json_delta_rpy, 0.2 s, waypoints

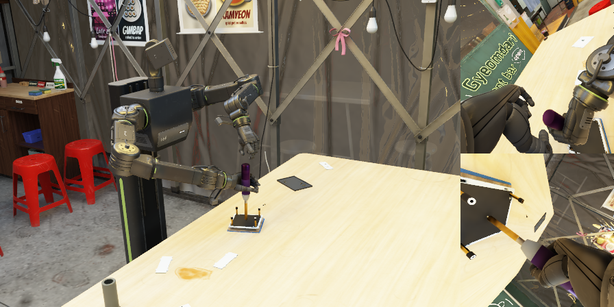R 590 -90 143, 87 39 -31, -45 88 -14, 0, tips 12 40 101, 18 43 103, 4 38 101, -10 41 103, -23 39 90. L 558 -96 264, 0 1 -100, -87 50 0, 30, tips 13 -10 91, 13 -69 91, 6 -37 62, -9 -34 55, -18 -33 50. Base. Camera 1485 -1502 837, -55 77 -31, 82 57 -5

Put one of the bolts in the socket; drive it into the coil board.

{"right": {"position": {"x": -0.2, "y": -0.2, "z": 0.0}, "rotation": {"roll": 0.1, "pitch": 0.0, "yaw": 0.0}, "thumb": {"thumb_x": 7.9, "thumb_y": 25.7, "thumb_z": -15.0}, "index": {"index_x": -2.0, "index_y": -23.6, "index_z": -15.0}, "middle": {"middle_x": 0.3, "middle_y": -1.8, "middle_z": -1.1}, "ring": {"ring_x": 0.0, "ring_y": 0.8, "ring_z": 0.0}, "little": {"little_x": -0.3, "little_y": -1.4, "little_z": 0.2}}, "left": {"position": {"x": 0.9, "y": -10.0, "z": -25.8}, "rotation": {"roll": -0.1, "pitch": -0.2, "yaw": 0.0}, "grip": 0.38, "thumb": {"thumb_x": -0.1, "thumb_y": 0.1, "thumb_z": -0.1}, "middle": {"middle_x": 0.0, "middle_y": -0.2, "middle_z": -0.1}, "ring": {"ring_x": -0.1, "ring_y": 0.0, "ring_z": -0.8}, "little": {"little_x": 0.0, "little_y": 0.2, "little_z": -0.1}}, "base": {"forward": 0.1, "left": -0.1, "turn_left": 0.0}}
